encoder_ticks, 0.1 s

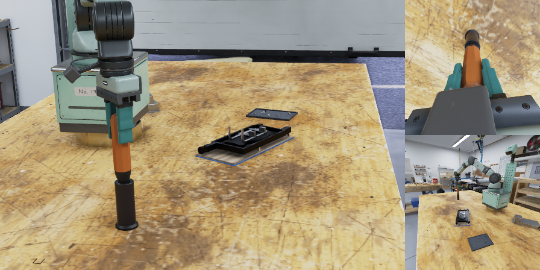R joints 66 52 -1 72 1 55 -112, 238 -581 200, 0 0 -100, 71 -70 0, 32. Camera 637 -1728 570, -19 94 -30, 98 19 -2
2799,2640,2037,2873,2057,2679,772,32

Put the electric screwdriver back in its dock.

2799,2644,2037,2875,2056,2673,772,1
